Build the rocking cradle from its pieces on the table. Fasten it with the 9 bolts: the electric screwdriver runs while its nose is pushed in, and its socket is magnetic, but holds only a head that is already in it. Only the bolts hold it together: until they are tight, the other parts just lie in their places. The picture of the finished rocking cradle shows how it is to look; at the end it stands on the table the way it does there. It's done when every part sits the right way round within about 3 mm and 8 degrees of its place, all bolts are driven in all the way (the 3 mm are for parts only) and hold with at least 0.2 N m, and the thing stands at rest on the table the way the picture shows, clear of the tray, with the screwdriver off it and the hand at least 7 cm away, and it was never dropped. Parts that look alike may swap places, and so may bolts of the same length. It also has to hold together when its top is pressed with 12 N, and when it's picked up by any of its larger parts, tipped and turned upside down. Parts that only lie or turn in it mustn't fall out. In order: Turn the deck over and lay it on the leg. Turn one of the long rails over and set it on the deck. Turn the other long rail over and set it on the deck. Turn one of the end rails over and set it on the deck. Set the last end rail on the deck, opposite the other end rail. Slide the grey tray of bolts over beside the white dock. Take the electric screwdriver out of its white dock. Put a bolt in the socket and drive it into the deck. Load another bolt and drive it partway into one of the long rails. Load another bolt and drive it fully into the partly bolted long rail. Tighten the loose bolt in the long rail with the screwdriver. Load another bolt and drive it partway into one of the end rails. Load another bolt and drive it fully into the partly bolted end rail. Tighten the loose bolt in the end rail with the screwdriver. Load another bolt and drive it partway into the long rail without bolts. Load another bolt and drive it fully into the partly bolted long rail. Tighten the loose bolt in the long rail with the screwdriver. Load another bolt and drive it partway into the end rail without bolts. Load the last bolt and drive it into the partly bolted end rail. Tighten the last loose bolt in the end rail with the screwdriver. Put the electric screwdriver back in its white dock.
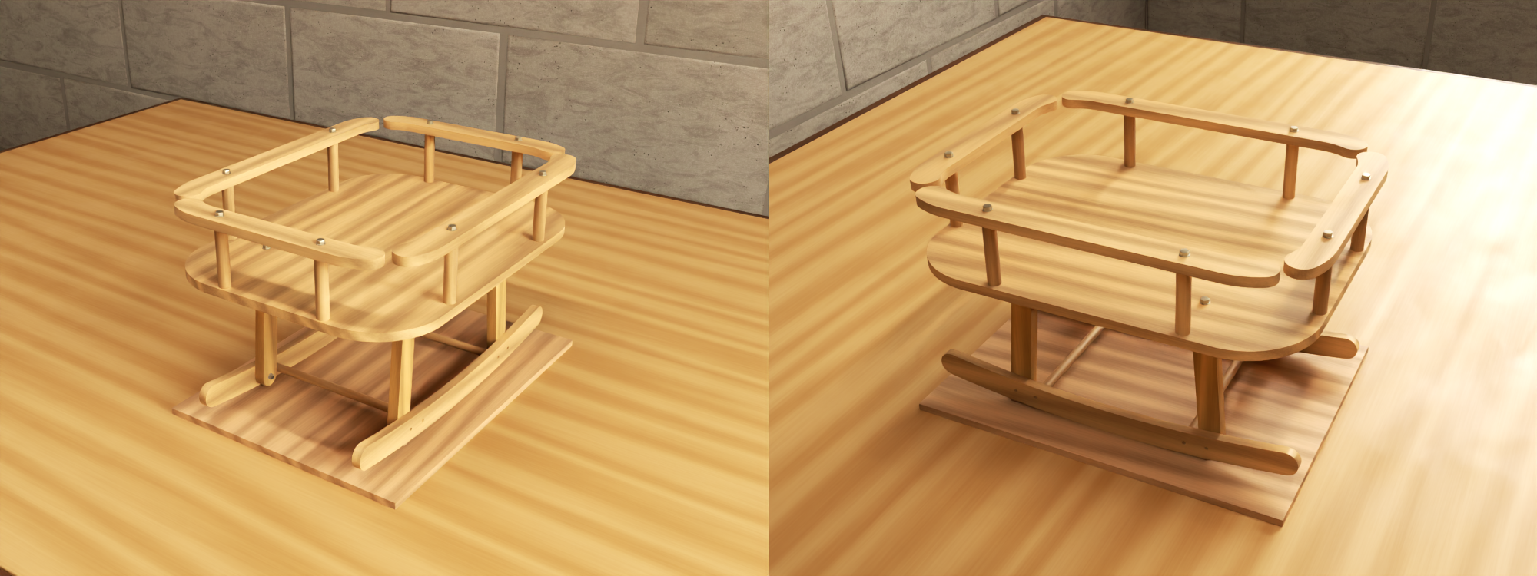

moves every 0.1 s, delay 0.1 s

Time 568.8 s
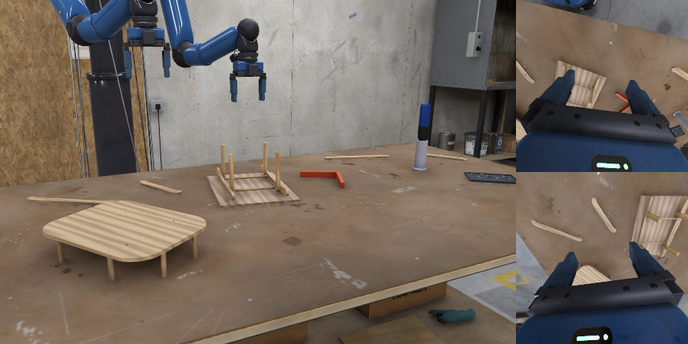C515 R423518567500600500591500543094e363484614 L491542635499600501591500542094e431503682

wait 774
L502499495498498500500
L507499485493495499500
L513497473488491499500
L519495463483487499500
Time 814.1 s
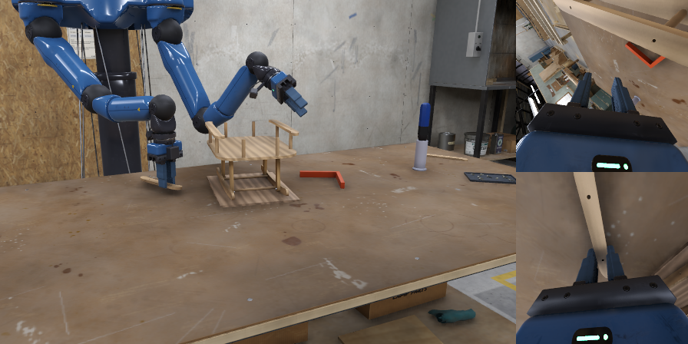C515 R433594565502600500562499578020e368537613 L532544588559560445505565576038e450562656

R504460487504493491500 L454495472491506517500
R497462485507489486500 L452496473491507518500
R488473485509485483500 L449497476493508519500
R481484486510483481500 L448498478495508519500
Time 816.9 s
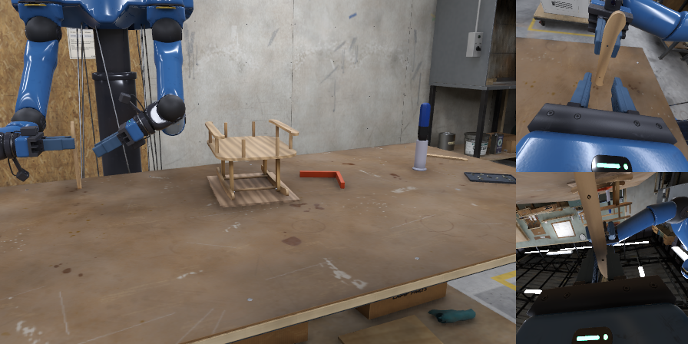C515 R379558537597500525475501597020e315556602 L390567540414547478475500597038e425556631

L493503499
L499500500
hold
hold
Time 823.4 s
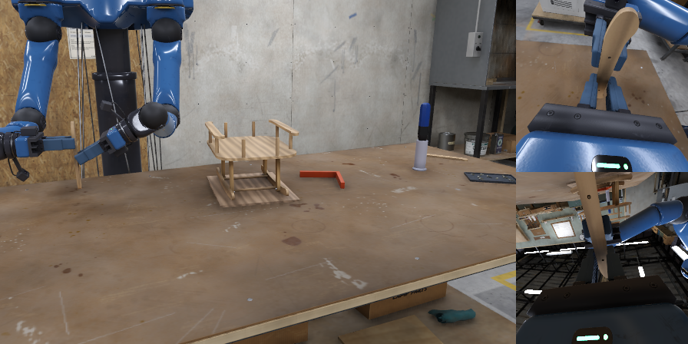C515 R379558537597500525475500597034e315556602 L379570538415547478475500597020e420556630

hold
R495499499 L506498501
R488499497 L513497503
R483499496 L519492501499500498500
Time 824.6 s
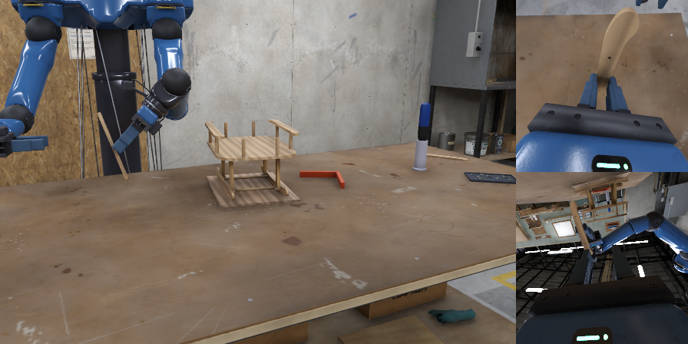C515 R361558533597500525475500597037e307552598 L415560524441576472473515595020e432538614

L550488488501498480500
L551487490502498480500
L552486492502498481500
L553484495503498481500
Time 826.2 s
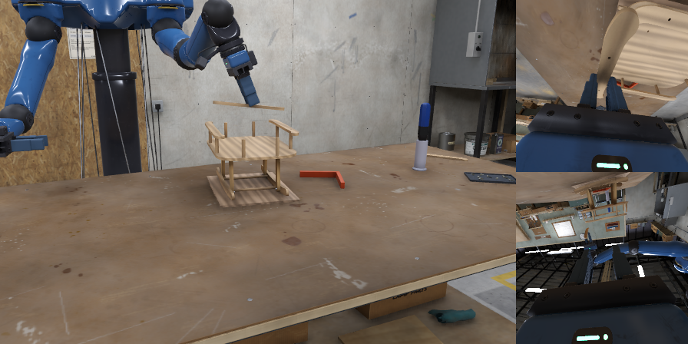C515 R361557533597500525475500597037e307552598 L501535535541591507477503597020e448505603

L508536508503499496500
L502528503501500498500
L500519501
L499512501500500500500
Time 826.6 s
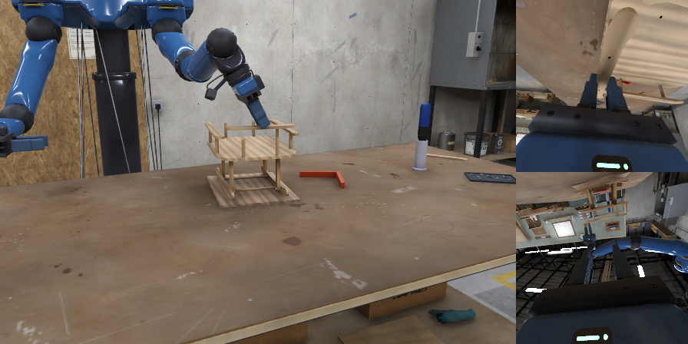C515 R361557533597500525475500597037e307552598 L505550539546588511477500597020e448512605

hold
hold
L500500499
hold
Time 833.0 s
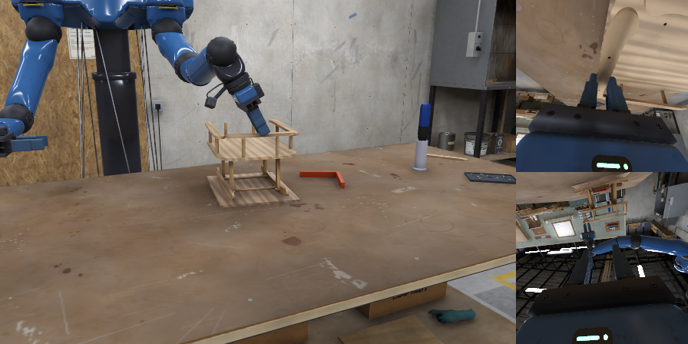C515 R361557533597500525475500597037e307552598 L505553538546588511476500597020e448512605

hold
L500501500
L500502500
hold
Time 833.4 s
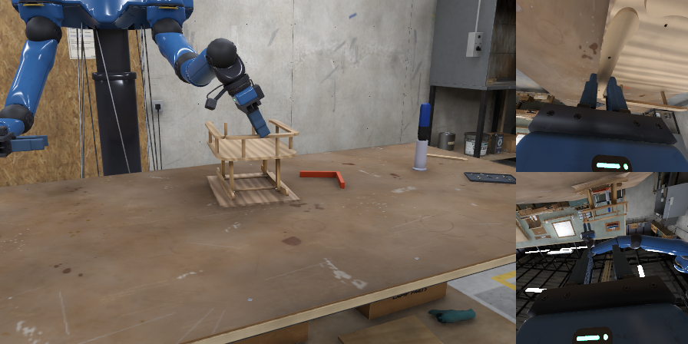C515 R361557533597500525475500597037e307552598 L505554538546588511476500597020e448512605

hold
L501500500
hold
hold
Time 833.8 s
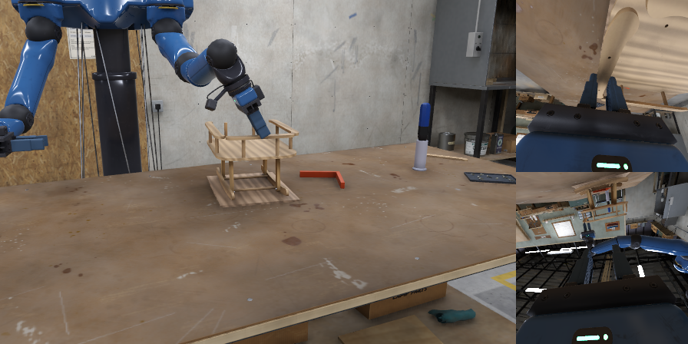C515 R361557533597500525475500597037e307552598 L505554538546588511476500597020e448512605

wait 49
L499499500
L499498501
L499498501
hold
L500500500
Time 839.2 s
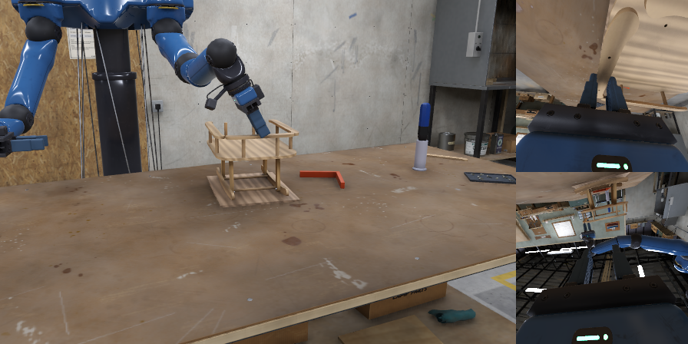C515 R361557533597500525475500597037e307552598 L505553538546588511476500597020e447513605

L500501499
hold
L499500500
hold
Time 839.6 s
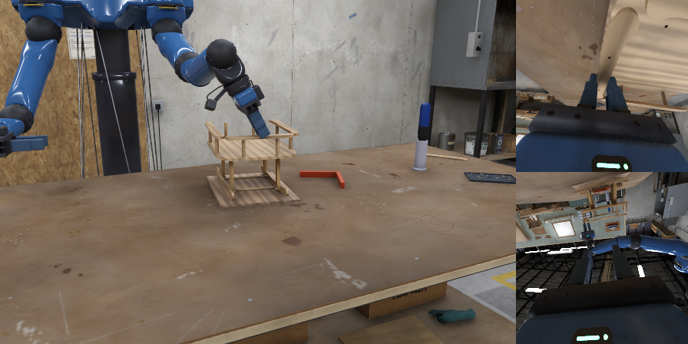C515 R361557533597500525475500597037e307552598 L505554538546588511476500597020e447512605

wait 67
L500500500500500500518
hold
hold
hold
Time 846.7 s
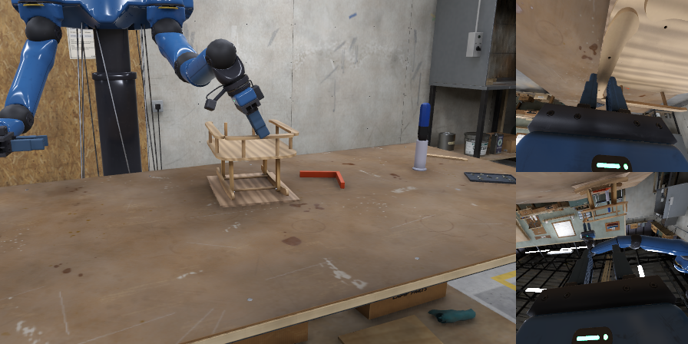C515 R361557533597500525475500597037e307552598 L505554538546588511476500597024e447512605

hold
L500500501
R500495499 L500497501
R500484495 L501490501
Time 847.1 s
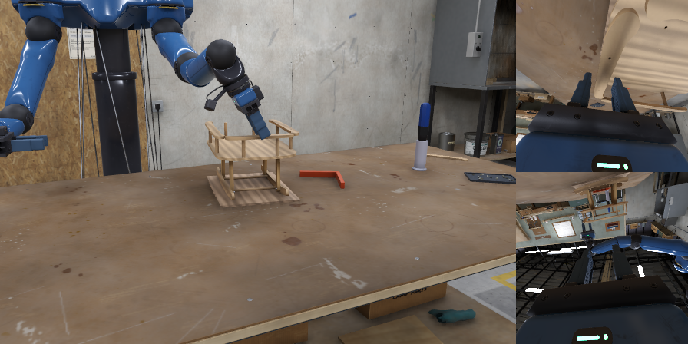C515 R361557533597500525475500597037e307552598 L505554538546588511477500597038e447513605

R500472492500501500500 L501484500
R501461491 L501481500
R501453492 L500481500
R500449495 L499483500
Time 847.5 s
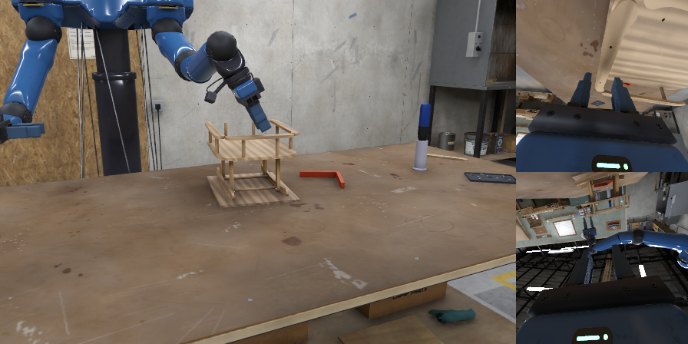C515 R361543529597500524476500597037e307549594 L505547538546588511477500597038e448509604

R499447499 L499486500
R499447501
R500448504 L499498501
R501450506
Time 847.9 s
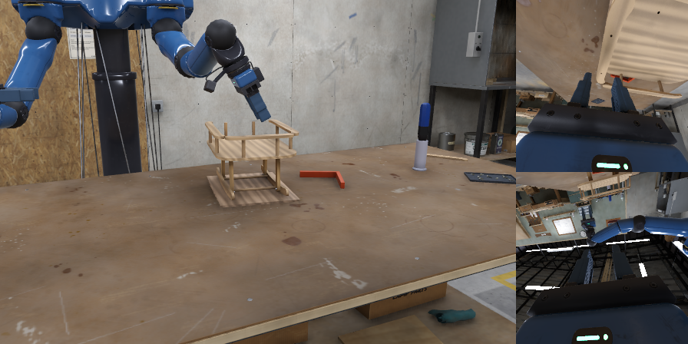C515 R361523528597500525475500597037e307545591 L505542538546588511476500597038e448508604

R501455508 L500500500
R500466509500499499500
R500477507
R500490503
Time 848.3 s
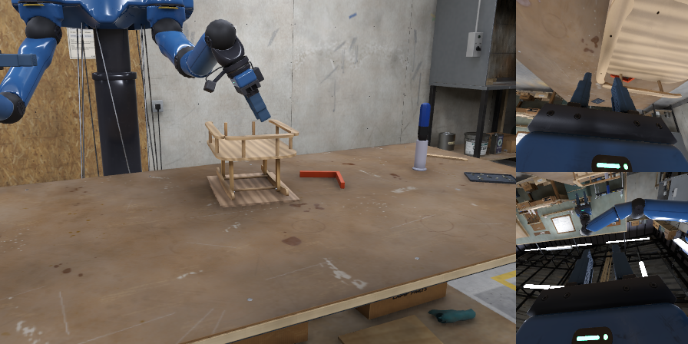C515 R361502532597500525475500597037e307541587 L505542538546588511476500597038e448508604

R500498501
hold
hold
hold
hold
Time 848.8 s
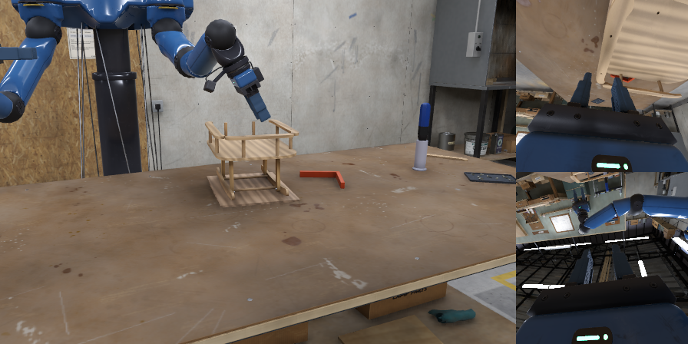C515 R362501532597500525475500597037e307541587 L505542538546588511476500597038e448508604

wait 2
B499503500
B498508500
B498514500
B497520500
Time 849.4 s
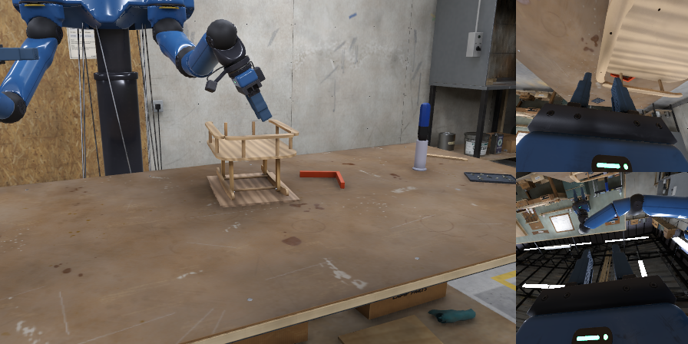C515 R363501533597499525475500597037e309541588 L506542539546588511476500597038e449508605

B495525501
B494530501
B494534501
B493539500
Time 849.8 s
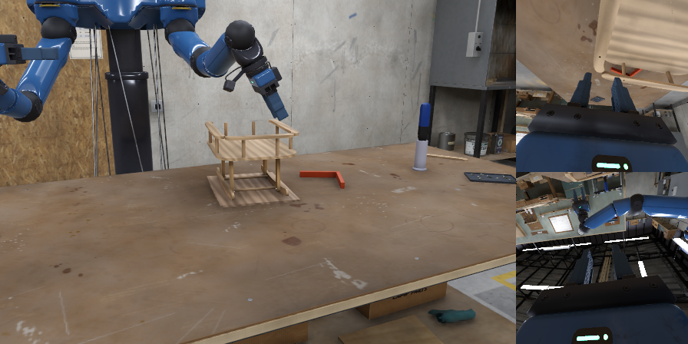C515 R377501539597499525475500597037e323541594 L520542546546588511476500597038e463508611

B492543500
B491547501
B490550501
B490554501
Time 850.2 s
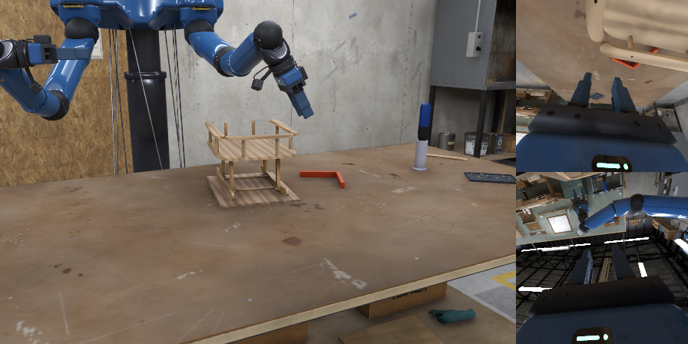C515 R396501548597499526474500597037e342541603 L539542555546588512476500597038e482508621

B490557501
B489558501
B489560501
B489562501
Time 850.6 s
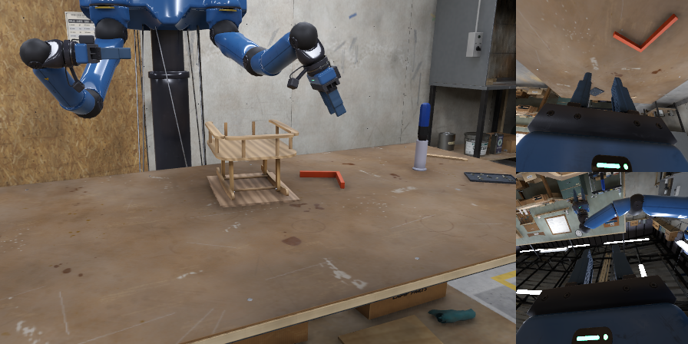C515 R418501558597500526474500597037e360541611 L561543565546588512476500597038e500508629

B488562501
B488562501
B488562501
B489561501
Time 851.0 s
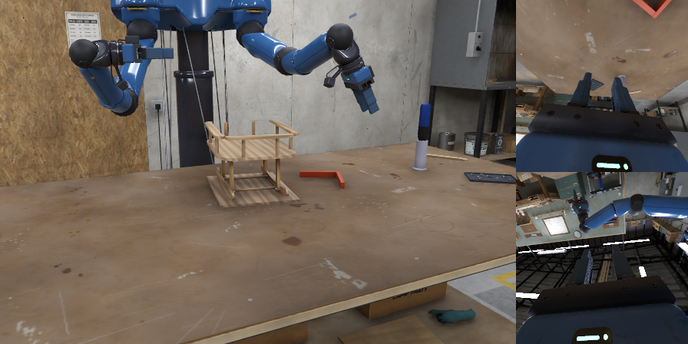C515 R447501572597500526474500597037e392541627 L590542580545588512475500597038e533508645

B489560501
B489559501
B489557501
B490553501
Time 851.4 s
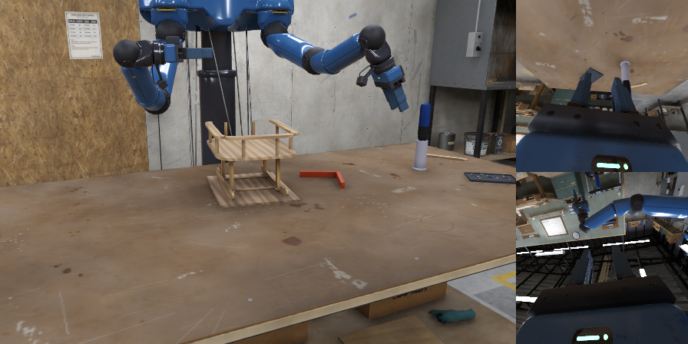C515 R472501584596500526474500596037e417541638 L615543592545588512475500597038e557508657

B491550501
B491547501
B492543501
B493539501
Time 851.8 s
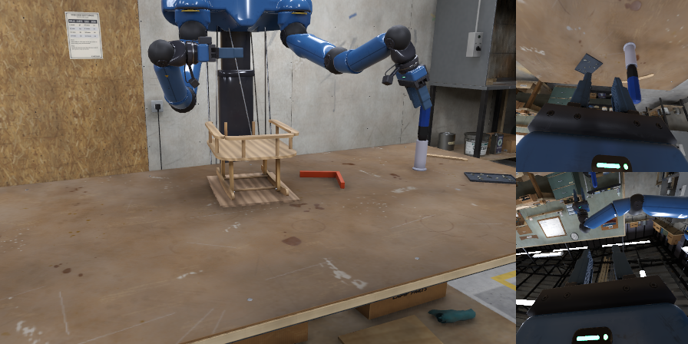C515 R492501593596500527473500596037e437541647 L635543602545588512475500597038e577508667

B494535501
B494530500
B495525500
B496520500
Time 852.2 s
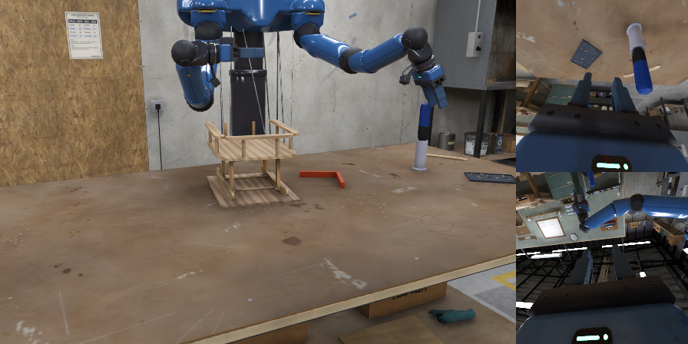C515 R505501600596500527473500596037e449541654 L648543608545588512475500597038e590508673

B497514501
B499508500
B500503500
hold
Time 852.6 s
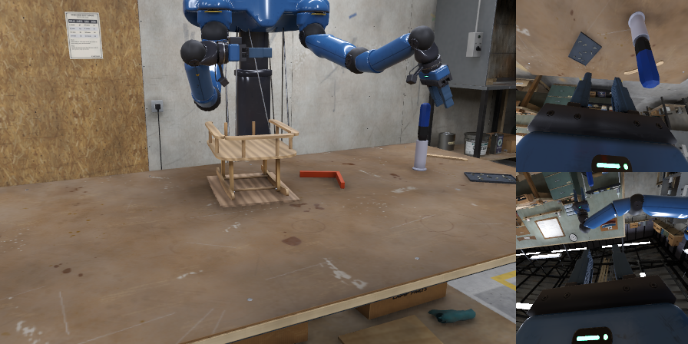C515 R509501602596500527473500596037e453541655 L652543610545588512475500597038e594508675

hold
hold
hold
hold
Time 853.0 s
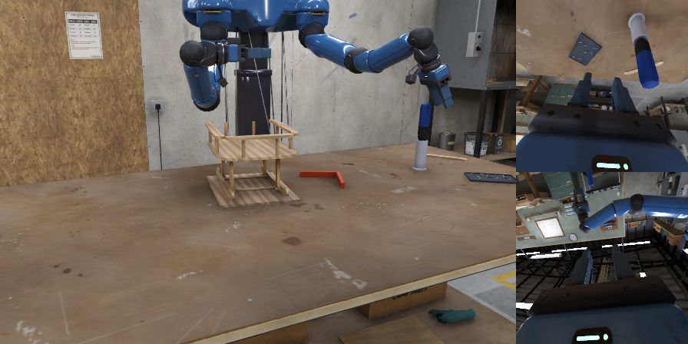C515 R508501601596499527473500596037e453541655 L651542610545588512475500597038e594508675

hold
hold
hold
hold
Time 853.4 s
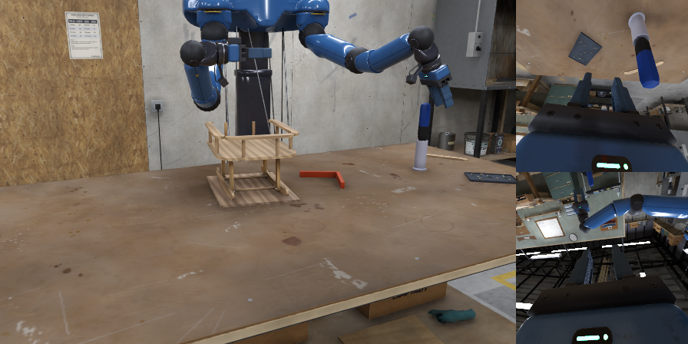C515 R509501601596499527473500596037e453541655 L651542610545588512475500597038e594508675

hold
hold
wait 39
L506502506501502502500
L514506513502504504500
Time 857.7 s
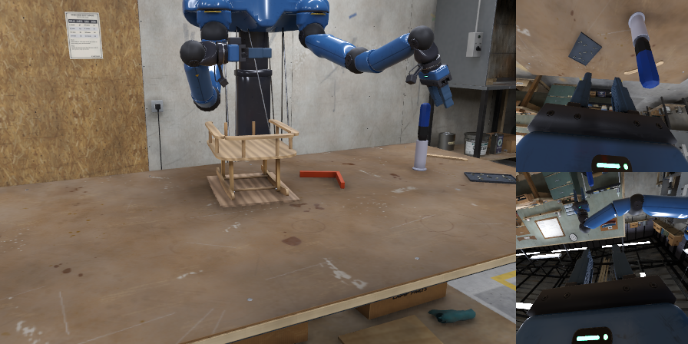C515 R509501601596500527473500596037e453541655 L652543610545588512475499597038e594509675

L522511521503507506500
L527515527504510508500
L529518532504511508500
L528518533503512508500
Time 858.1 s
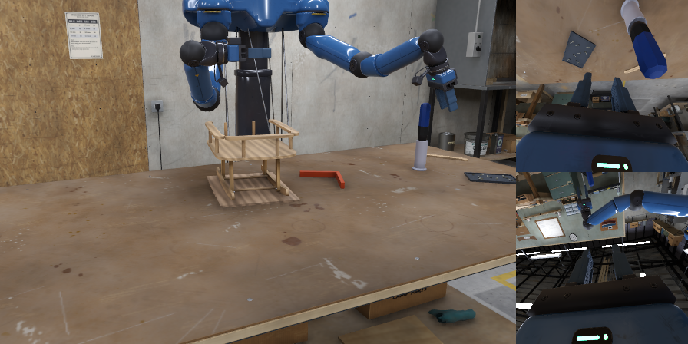C515 R509501601596500527473500596037e453541655 L662548621537592512488492599038e602516682

L526518536502513509500
L525517538502513509500
L524518538502513508500
L523521537501514508500
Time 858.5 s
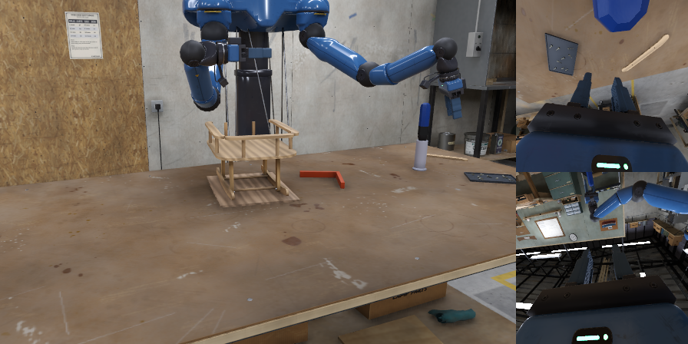C515 R509501601596500527473500596037e453541655 L673556637526596508509489599038e611524693

L520522538500514508500
L517522540499514507500
L513524540499514507500
L510527538499514506500
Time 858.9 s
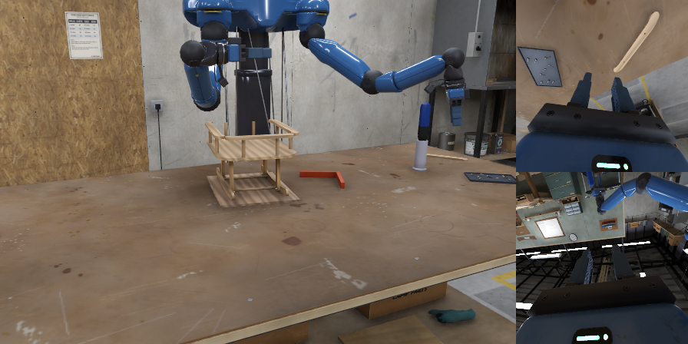C515 R509501601596500527473500596037e453541655 L681565652517599504529492595038e615531702

L508531536499513506500
L507535534499511506500
L501537528500508506500
L494537521501506506500
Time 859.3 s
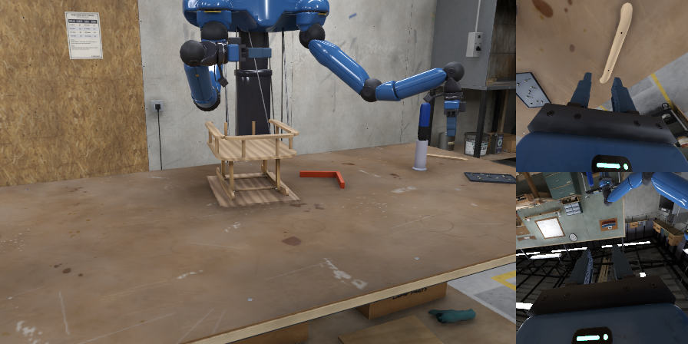C515 R509501601596500527473500596037e453541655 L685581670506600499549498587038e617541716

L492531513501504504500
L494525508501501502500
L497515504
L499505501
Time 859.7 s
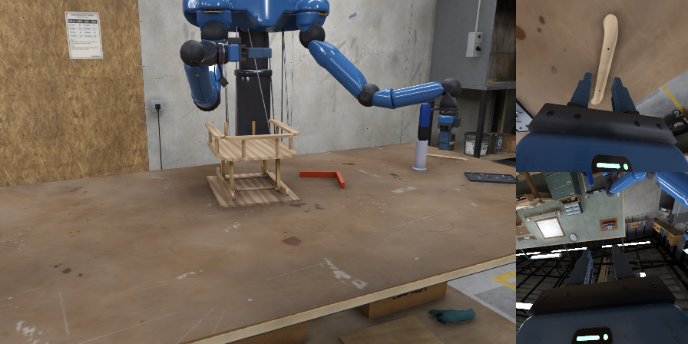C515 R509501601596500527473500596037e453541655 L682595675500600500553500585038e615545719

hold
hold
L500499500
hold
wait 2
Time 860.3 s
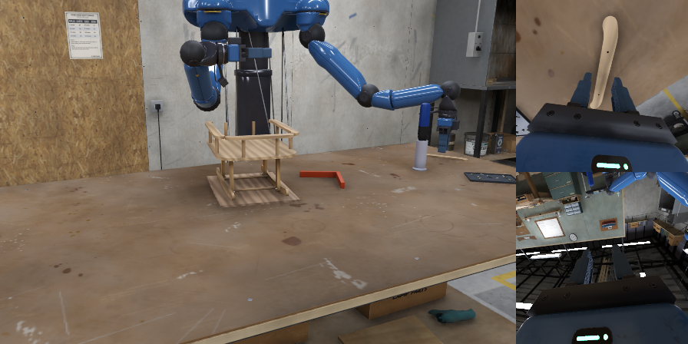C515 R509501601596500527473500596037e453541655 L682595675500600500553500585038e615545719

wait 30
L500501500
L500507500
L500513500
L499515500
L499513501
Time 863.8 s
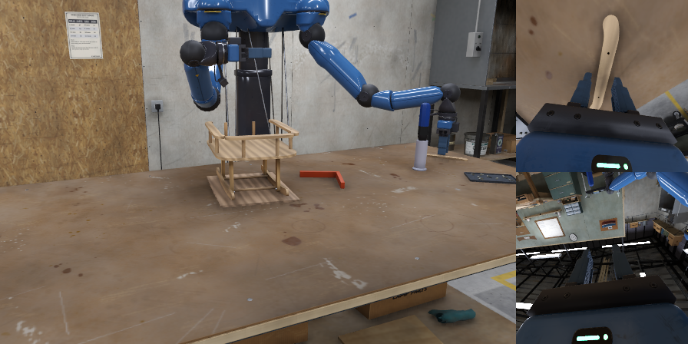C515 R509501601596500527473500596037e453541655 L682599675500600500553500585038e615545719

L499507501
hold
L500500500
L500500500500500500462
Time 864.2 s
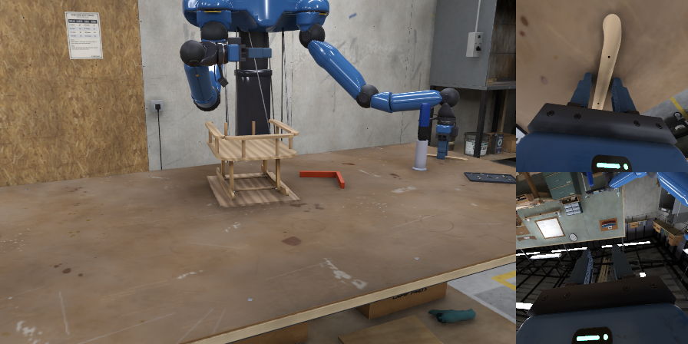C515 R509501601596500527473500596037e453541655 L681602675500600500553500585038e614546719

hold
hold
hold
hold
hold
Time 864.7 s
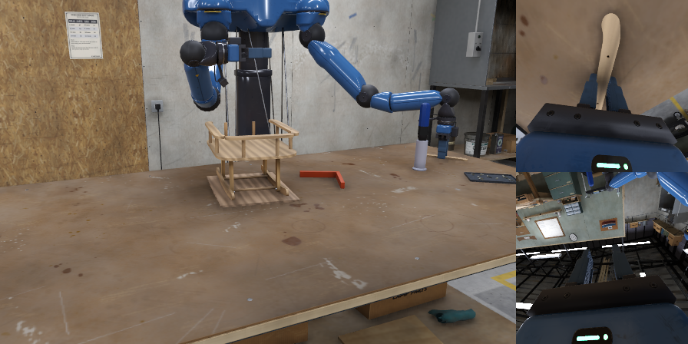C515 R509501601596500527473500596037e453541655 L681602675500600500553500585021e614546719

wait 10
R497503496500503502500 L500495500
R493508488499508506500 L501485500
R486514479498513510500 L505473497499500499500
R479518471497517513500 L511465492497500497500
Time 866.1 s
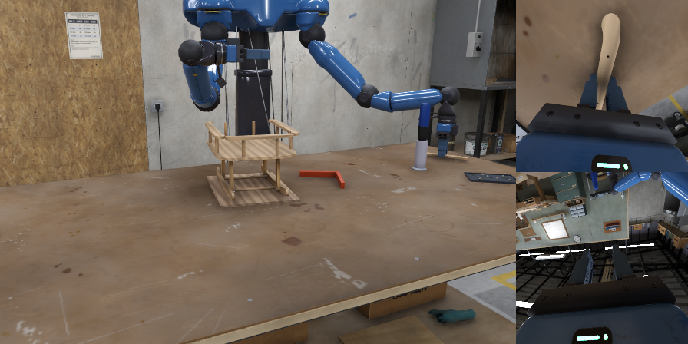C515 R507504597598506519481500598037e451541655 L682597675500600500553500585020e615545719

R472520466497521515500 L513459486496500495500
R466520465497523516500 L510455481496499495500
R461519465497523516500 L507453477496499495500
R457517467497522516500 L505453476496498495500
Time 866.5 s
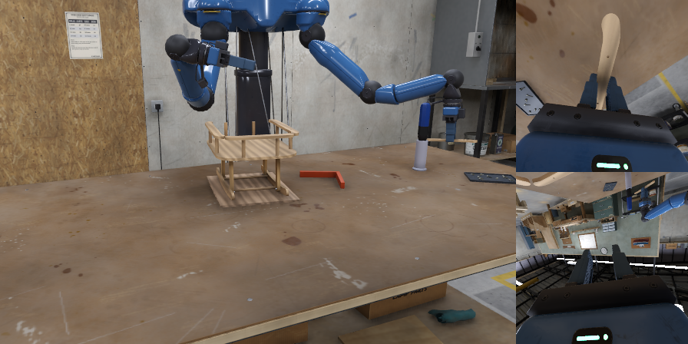C515 R496511584596526491509503600037e447541656 L686581669507600495553501585020e618540716

R454515469497521515500 L502454475496498495500
R453514472498521514500 L498454474496498496500
R451512476498521514500 L494456471496497497500
R448511479498520513500 L490460468495497498500
